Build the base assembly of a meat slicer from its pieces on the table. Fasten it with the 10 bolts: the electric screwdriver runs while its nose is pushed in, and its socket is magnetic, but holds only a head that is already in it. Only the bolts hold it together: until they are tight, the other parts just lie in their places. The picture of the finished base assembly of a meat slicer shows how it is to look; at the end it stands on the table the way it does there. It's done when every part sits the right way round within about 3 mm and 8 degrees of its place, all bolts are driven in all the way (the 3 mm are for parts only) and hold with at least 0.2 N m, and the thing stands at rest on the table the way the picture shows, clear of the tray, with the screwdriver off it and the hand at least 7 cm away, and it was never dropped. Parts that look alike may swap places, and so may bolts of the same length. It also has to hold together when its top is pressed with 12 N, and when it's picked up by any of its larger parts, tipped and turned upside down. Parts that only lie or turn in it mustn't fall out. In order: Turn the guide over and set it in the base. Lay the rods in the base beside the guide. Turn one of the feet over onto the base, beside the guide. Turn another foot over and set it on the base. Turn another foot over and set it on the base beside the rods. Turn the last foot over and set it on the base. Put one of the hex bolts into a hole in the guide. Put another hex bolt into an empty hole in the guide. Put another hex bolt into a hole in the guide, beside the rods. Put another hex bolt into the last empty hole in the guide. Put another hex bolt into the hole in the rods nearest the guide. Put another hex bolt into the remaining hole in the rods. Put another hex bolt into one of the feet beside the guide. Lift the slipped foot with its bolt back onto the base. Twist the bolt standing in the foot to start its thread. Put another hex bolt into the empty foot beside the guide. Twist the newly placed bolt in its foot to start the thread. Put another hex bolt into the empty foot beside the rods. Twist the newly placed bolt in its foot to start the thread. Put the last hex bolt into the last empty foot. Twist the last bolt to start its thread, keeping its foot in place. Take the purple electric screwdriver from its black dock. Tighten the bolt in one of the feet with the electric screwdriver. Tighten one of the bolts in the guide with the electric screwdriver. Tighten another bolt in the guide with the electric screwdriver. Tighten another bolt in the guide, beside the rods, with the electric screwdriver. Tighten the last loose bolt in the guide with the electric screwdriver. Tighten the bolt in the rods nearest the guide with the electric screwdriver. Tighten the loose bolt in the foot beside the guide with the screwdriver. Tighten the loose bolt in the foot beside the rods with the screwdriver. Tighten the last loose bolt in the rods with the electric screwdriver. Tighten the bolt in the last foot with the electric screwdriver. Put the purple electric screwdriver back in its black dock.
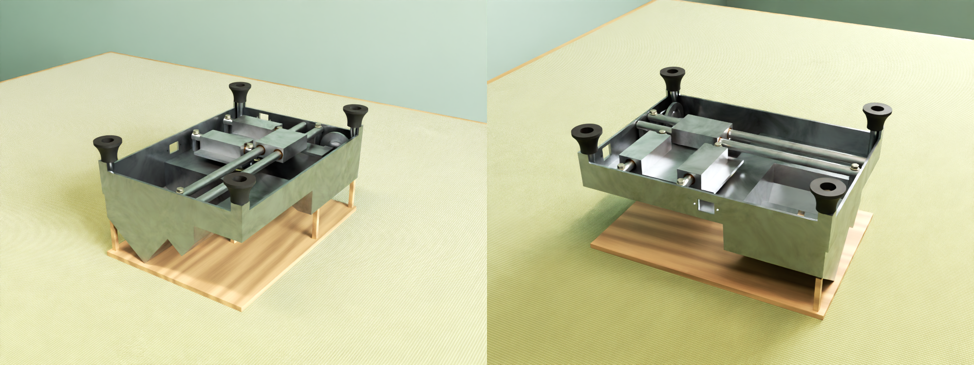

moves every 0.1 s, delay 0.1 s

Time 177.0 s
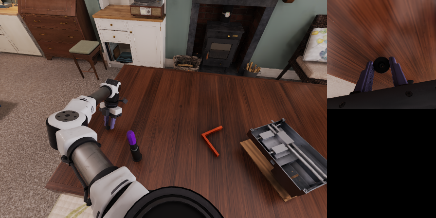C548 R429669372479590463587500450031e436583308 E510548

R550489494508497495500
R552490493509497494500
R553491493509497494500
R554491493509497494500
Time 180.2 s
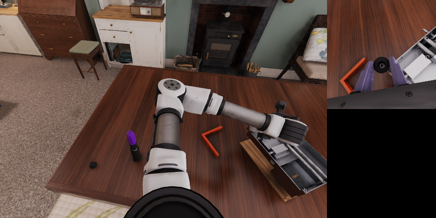C548 R602635352512572568598500482031e510583339 E510548

R503505498
hold
hold
hold
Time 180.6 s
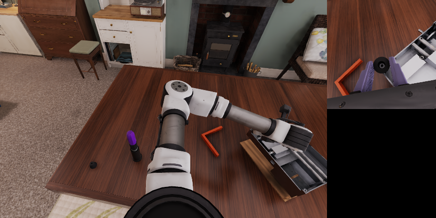C548 R603637351513571569598500482031e511584339 E510548

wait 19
R500501500
R500503500
R500504500
R499505500500501499500
R499505500
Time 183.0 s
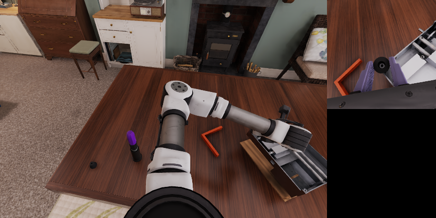C548 R603638351513571569598500482031e511585339 E510548

R500504500499500500500
R501503500499500500500
R500502500
hold
